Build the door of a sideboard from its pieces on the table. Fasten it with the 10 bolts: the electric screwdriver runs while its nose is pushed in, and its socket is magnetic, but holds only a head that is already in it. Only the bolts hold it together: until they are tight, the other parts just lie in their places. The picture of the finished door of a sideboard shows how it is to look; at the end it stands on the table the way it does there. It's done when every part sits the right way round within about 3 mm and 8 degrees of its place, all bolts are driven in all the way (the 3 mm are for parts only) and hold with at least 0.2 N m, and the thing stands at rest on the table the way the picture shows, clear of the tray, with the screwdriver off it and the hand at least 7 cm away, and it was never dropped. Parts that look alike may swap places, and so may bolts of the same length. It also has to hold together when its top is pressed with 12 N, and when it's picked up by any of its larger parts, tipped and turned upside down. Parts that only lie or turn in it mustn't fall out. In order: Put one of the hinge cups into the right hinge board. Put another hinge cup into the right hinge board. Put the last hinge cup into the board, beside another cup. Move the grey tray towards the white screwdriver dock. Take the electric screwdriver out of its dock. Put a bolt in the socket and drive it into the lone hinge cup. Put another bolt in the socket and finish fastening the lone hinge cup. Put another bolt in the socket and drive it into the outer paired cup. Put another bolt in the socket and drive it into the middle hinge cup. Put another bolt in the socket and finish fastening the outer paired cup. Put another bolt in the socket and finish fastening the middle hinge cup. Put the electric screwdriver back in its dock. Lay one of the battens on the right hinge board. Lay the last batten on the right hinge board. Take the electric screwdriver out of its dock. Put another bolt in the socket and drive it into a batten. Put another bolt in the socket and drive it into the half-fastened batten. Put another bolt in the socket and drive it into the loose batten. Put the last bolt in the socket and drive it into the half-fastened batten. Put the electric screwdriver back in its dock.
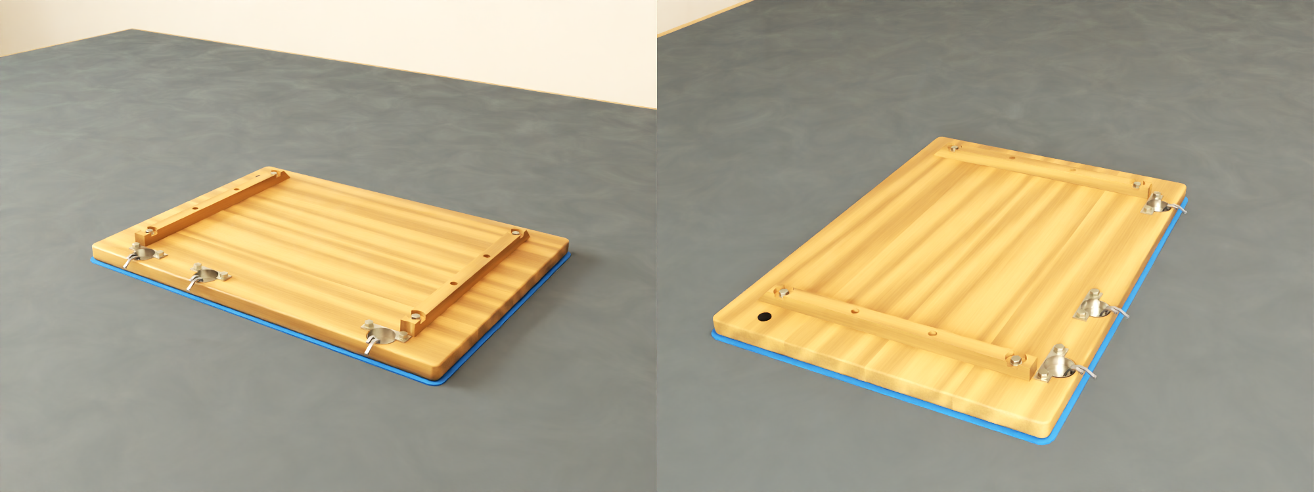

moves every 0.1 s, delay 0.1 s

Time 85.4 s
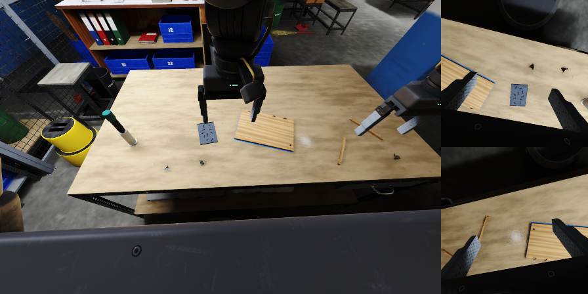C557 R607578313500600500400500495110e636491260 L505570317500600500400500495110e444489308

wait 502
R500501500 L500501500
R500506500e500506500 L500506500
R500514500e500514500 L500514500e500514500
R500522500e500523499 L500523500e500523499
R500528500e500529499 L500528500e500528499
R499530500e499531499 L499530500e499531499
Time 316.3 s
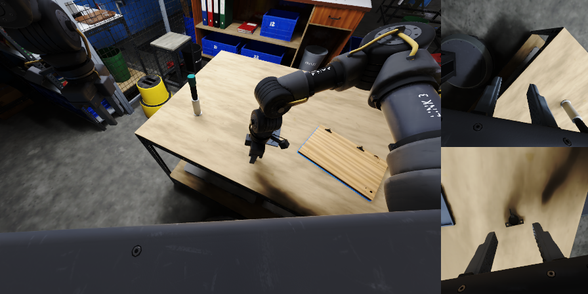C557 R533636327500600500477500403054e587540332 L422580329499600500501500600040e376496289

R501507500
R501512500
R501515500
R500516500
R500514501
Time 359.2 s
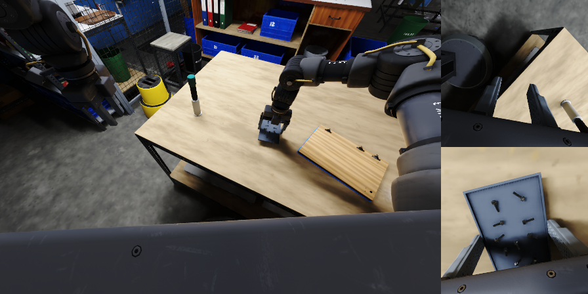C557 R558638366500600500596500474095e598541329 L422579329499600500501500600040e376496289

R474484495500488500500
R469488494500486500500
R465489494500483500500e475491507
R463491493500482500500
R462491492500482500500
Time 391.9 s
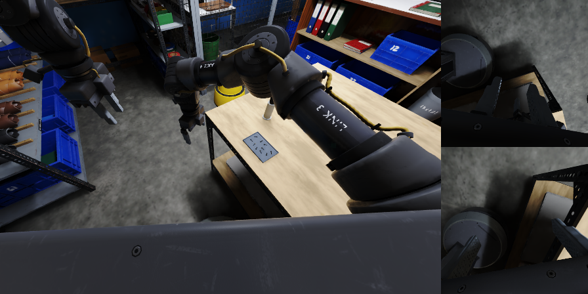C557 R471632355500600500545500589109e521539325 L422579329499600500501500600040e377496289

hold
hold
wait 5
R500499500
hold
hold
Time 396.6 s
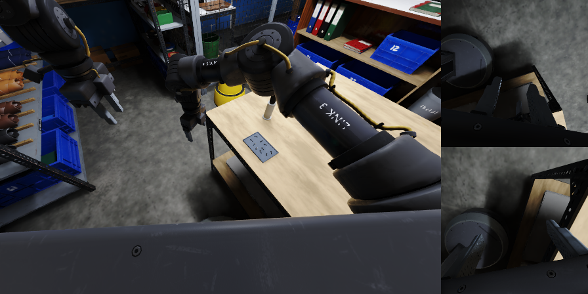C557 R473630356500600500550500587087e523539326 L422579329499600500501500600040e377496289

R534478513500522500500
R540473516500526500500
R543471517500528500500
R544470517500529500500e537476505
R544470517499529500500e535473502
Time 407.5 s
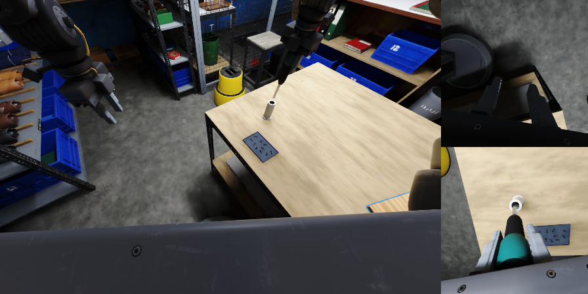C557 R562577388500599513563510423035e586504321 L422579329499600500501500600040e377496289

hold
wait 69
R500499497
R501499491
R502499482499500500500
R503499472498500500500e521492489
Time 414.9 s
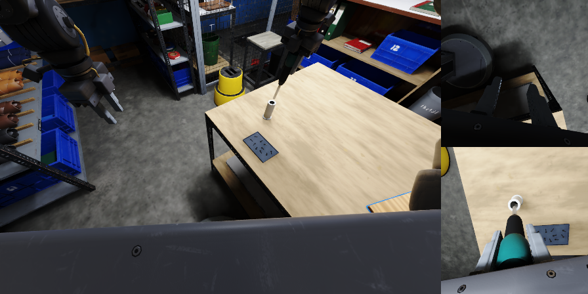C557 R563577385500599513563510423035e589503320 L422579329499600500501500600040e377496289

R503500463497500500500e524487484
R504500454497500500500e528484479
R504501448496500500500
R505501444495500500500 L500500499
R505501446495500500500
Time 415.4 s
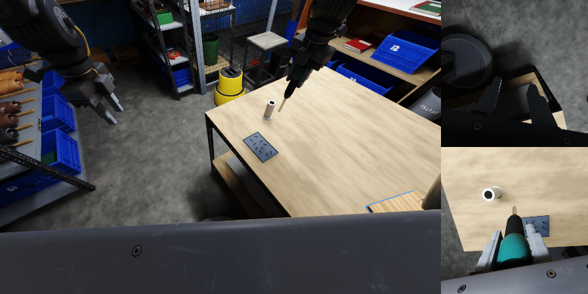C557 R564578365500600509563506423035e601498313 L422579329499600500501500600040e377496289

R504501447495500500500e525494480
R504501450495500500500e519488478
R504500456496500500500
R503499465497500500500e513493484
R502500476
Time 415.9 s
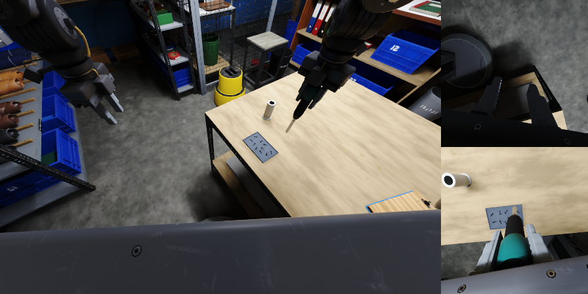C557 R567579340500600502563501423035e614495301 L422579329499600500501500600040e377496289

R501500486498500500500
hold
hold
hold
hold
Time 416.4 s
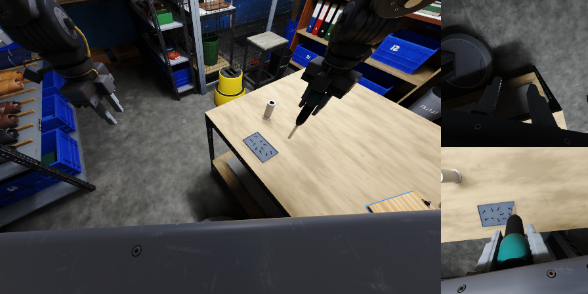C557 R567579336500600500563500423035e615495300 L422579329499600500501500600040e377496289

hold
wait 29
B500500498
R503499498500501500500 L503500502500501500500 B500500490
R510499494500503500500 L509500506500502500500 B500500477
R519499489500505501500 L518499511500504500500 B500500462
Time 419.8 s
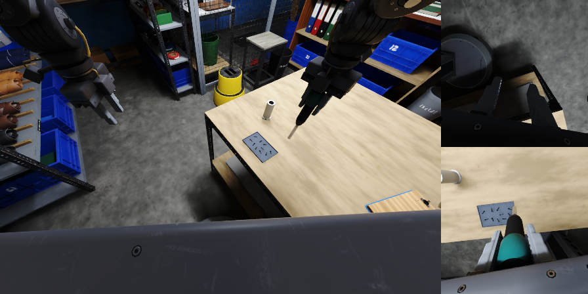C557 R568579336501600500563499422035e618495298 L423579329500600500502500600040e379496292

R525499486500506501500 L525499514500506500500 B500500450
R526500484500506500500 L527499514500506501500 B500500440
R523499484500505500500 L524499513500506500500 B500500431
R518499486500504500500 L518499510501505500500 B500500426
R513498488500504500500 L514500508501504500500 B500500423
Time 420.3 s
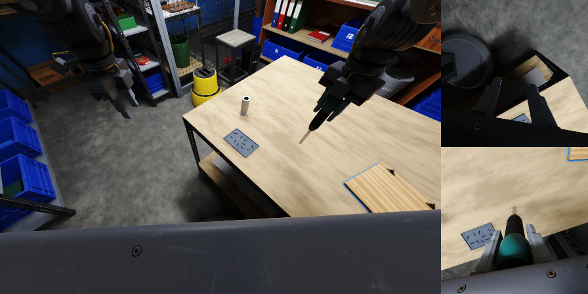C557 R578579329500600500555500416035e629498287 L433579336499600500511500599040e390495301

R509498492e506499491 L510500504 B500500423
L505500502500501500500 B500500424
R500498499 L500499500 B500500429
R494499502500499499500 L494500497500499500500 B500500438
R489499507500498499500 L488500494500497500500 B500500447
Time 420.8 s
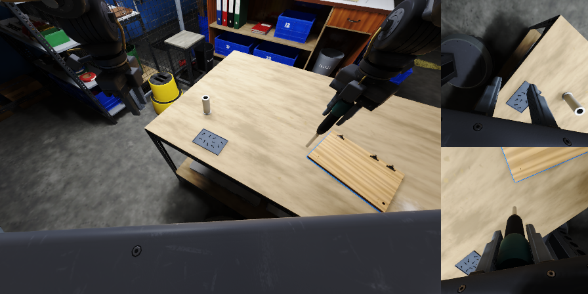C557 R581579327500600500553500415035e629498288 L437579338499600500514500599040e390495300

R484498511500496500500 L482500491500496499500 B500500458
R480498513500495500500 L478500489500495499500e481500485 B500500472
R476498515500494500500 L475500485500494500500 B500500486
R474498516500494500500 L474500484500494500500
R476498514500495500500 L477500485500495500500
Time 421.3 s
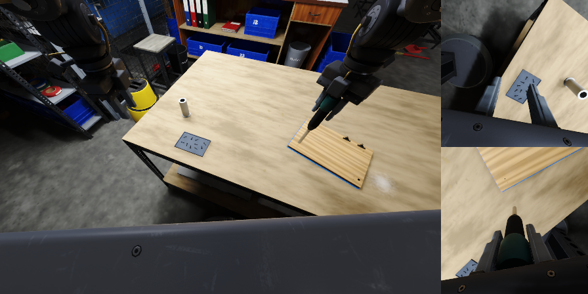C557 R574579332500600500558500419035e621496295 L429579333499600500507500600040e382495294

R483499509500496500500 L484501489500496500500
R491500504 L492500494
R498499501 L498499497500499500500
hold
hold
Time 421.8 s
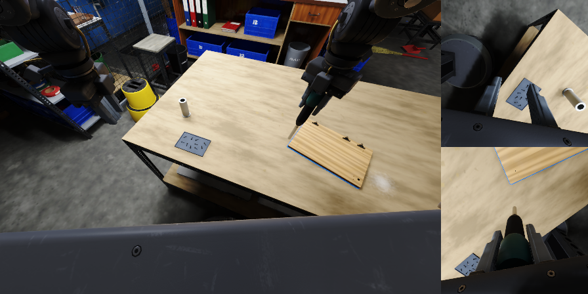C557 R567579336500600499563500422035e615495300 L422579329499600500501500600040e376496289

R499499500
hold
hold
hold
hold
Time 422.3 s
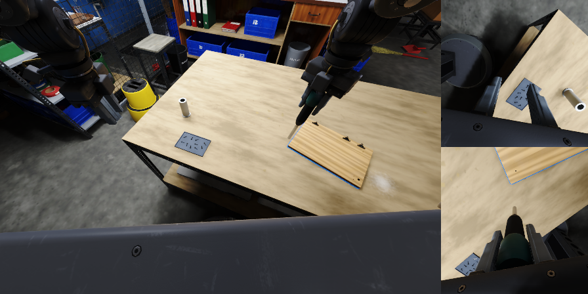C557 R567579336500600500563500422035e615495300 L422579329499600500501500600040e376496289

hold
hold
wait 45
L501501500500501500468
L504505501500505500500
L509511503500511500500
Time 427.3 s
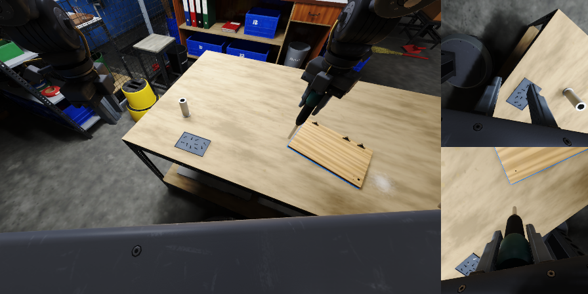C557 R567579336500600500563500422035e615495300 L423580329499600500503500600040e377496290

L516520506500519500500
L522528509500527500500
L528534512500534500500
L531538514500538500500e527516532
L532542514500540500500
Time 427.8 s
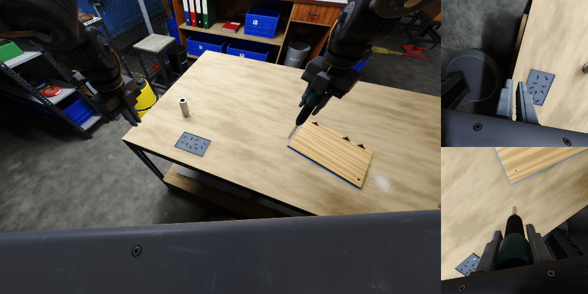C557 R567579336500600500563500422035e615495300 L432592333499600500543500590007e383501299

L531544513500540499500
L529545512500540499500e529524530
L528545512501540499500
L527546512501540500500
L526545511501539500500
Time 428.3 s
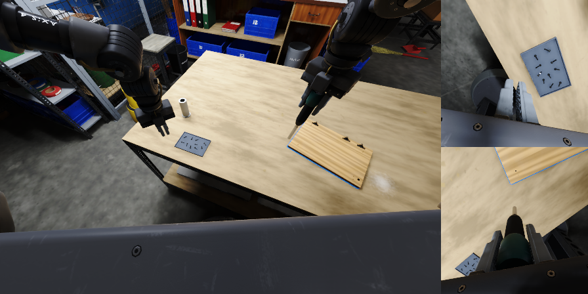C557 R567579336500600500563500422035e615495300 L447615339500600499591500541007e398512315

L524544511500537500500
L520541509500533499500e527525516
L516535507501525499500
L510526504501517499500e511522508
L505516502501509500500e502520504
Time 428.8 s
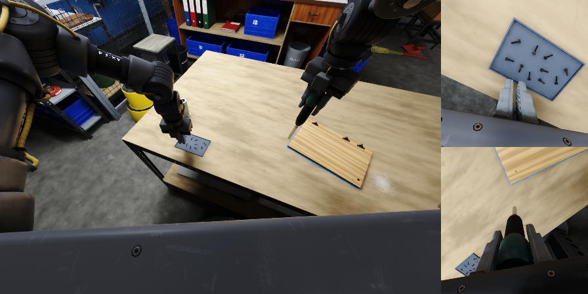C557 R567579336500600500563500422035e615495300 L458635344500600499599500487007e413526324

L501509501
L500503500
hold
L500499499500500500500
hold
hold
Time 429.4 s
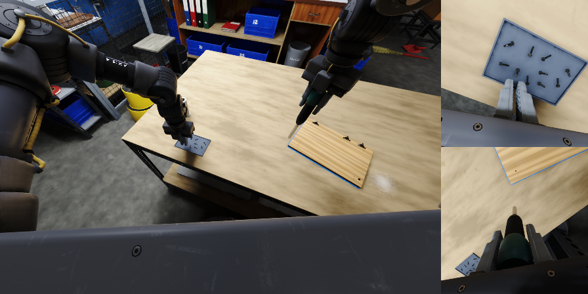C557 R567578336500600500563500422035e615495300 L458637344500600500598500482007e413530326

hold
L500500500
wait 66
L500502500
L500505501
L501508502500501500500
L501509503
L501509502
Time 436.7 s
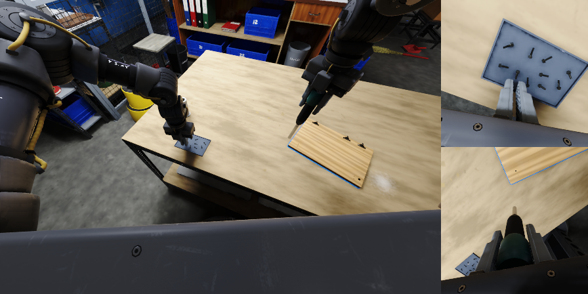C557 R567578336500600500563500422035e615495300 L459639345500600500598500482007e414532326

L501508501
L500507500
L500507499
L500505499
L500504500
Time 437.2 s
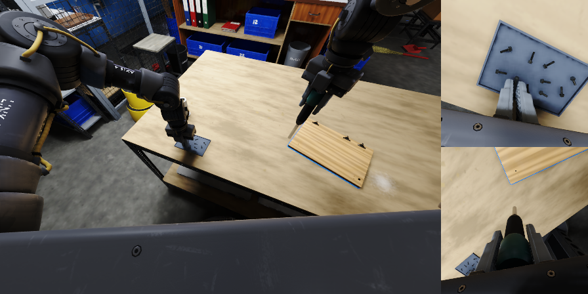C557 R567578336500600500563500422035e615495300 L459643346500600500598500481007e415535327

hold
hold
hold
hold
hold
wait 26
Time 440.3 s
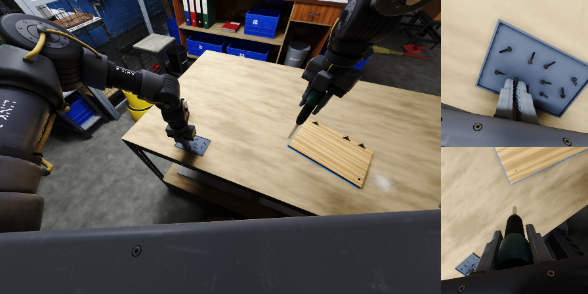C557 R567578336500600500563500422035e615495300 L459644346500600500598500481007e415536327

hold
hold
hold
L499501500500500500493
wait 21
R498499500
R494498502500497501500 L499499500
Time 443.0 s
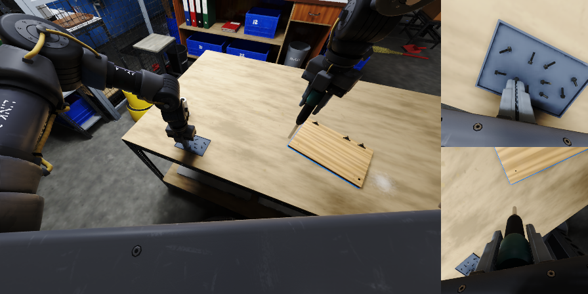C557 R567578336500600500563500422035e615495300 L459644346500600500598500481002e415536327

R488497504499493503500 L499497499
R480496508499488505500 L500493500
R471496512499484507500 L501490500500501499500
R463495515500479508500 L505488500501504496500
R457495517500476510500e479500516 L511486501504509492500
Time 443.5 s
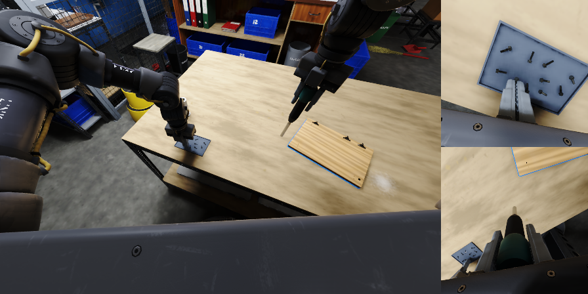C557 R559577340494600498574503432035e612495303 L459641346500600500598500481002e414534327

R454494518501474511500 L521483503508517485500
R454494518502474512500 L531480504512525479500
R454494518503474512500 L539479504518531474500
R454493518503475513500 L546478505523534471500
R456494517504476512500 L549478506528534471500
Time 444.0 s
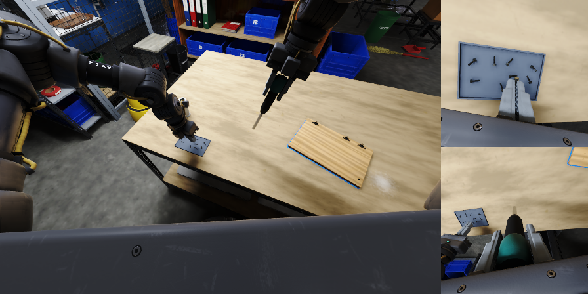C557 R537575349478597493593519470035e601497312 L471633347529595511583481448002e402533323

R459496517504478511500e478504513 L548479506531532472500
R466500513504482509500 L544481505531527475500
R474503509503487507500 L535485503528521479500
R484505504502493505500 L525489503521514485500e493528496
R491505501501497503500 L516493501514508491500
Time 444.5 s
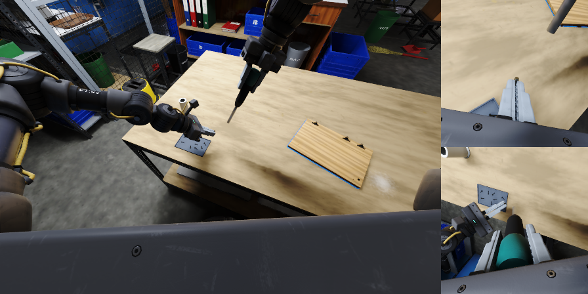C557 R519575356465593488593536505035e590500318 L494624349574563524538491408002e389550318

R497504500 L509497500507504495500
R499501500
hold
hold
R500499499
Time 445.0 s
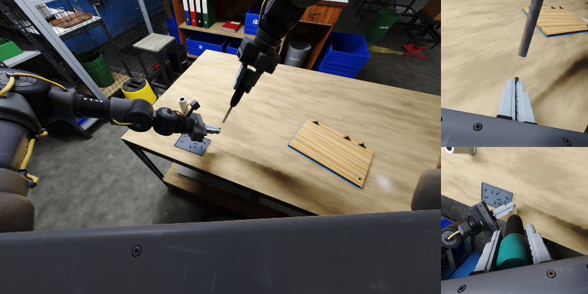C557 R516576356463592488592538508035e589501319 L498621350581553525530500405002e388553318

hold
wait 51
R499500499
R498503499
R496508498
R495513497
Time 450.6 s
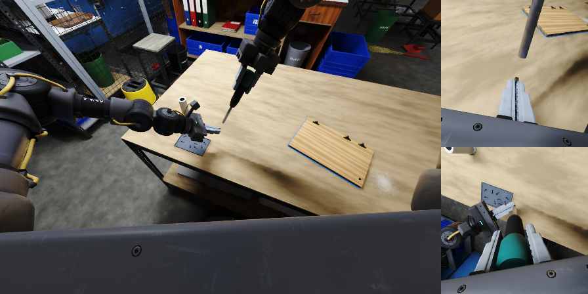C557 R515577356463592488592538507035e589502320 L498621350581553525530500405002e388553318

R494514497
R495512497
R496507498
R498505498
R499503499 L500499500
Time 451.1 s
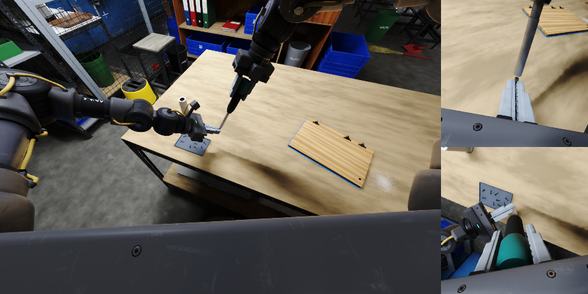C557 R513583355463592488592538507035e588505322 L498621350581553525530500405002e388553318

R499502499
hold
R500500499
hold
R500500499
R499500499
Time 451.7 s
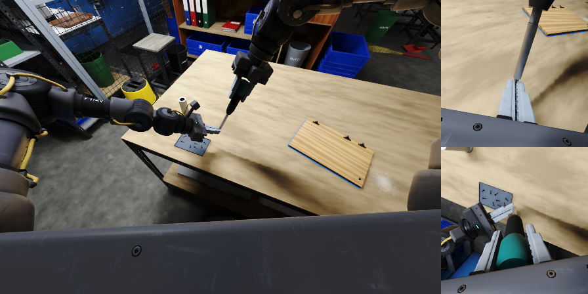C557 R513584355463592488592538507035e588506322 L498621350581554525530500405002e388553318

R499500500
R499500500502495501500
R500501500505486502500
R501500499509479503500
R500500499510476503500
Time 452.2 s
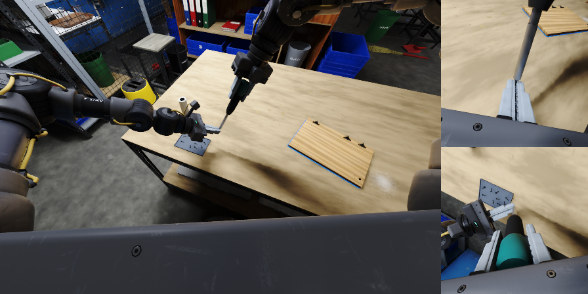C557 R513584355462592488590539520035e588506322 L498621350581554525530500405002e388553318

R499500499511475503500 L500498499
R498500499510475503500
R499500500510475503500
R500500500511475503500e495492497
R501500500511475503500
